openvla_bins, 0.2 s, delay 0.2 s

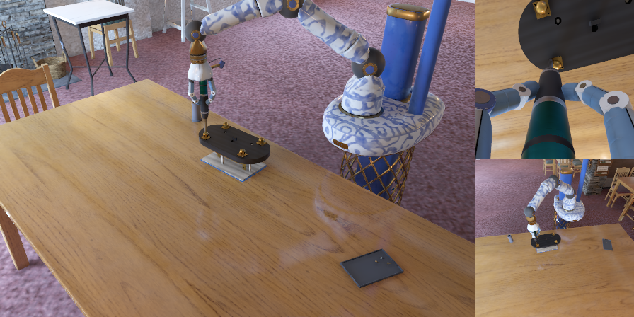R -125 -211 1584, 6 83 55, 6 55 -83, 22, tips 0 -26 145, 15 7 145, -12 6 145. Base. Camera 933, 0 -84 -54

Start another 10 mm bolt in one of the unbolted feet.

127 119 125 128 128 128 12 128 128 127 128 128 128 128 128 128 128 128 128
